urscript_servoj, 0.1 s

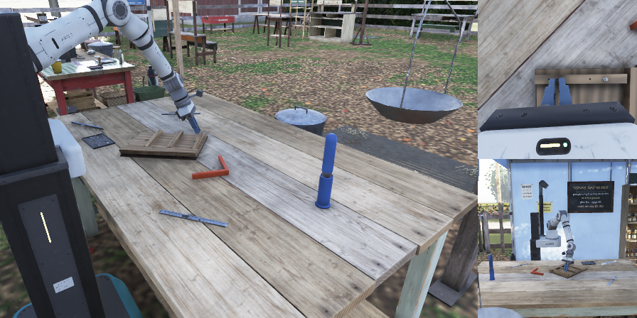R joints 71 63 82 -43 29 95, 201 -652 57, -25 -31 -92, -78 63 1, 6. Torso joints 585. Base. Camera -1012 9 578, 73 -53 -44, -59 -81 0
servoj([1.2461, 1.0982, 1.4334, -0.7591, 0.5069, 1.6555])
rq_move(241)
set_torso([0.585])
set_base([0.000, 0.000, 0.0000])

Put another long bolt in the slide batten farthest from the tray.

servoj([1.2458, 1.1088, 1.4283, -0.7660, 0.5027, 1.6644])
rq_move(255)
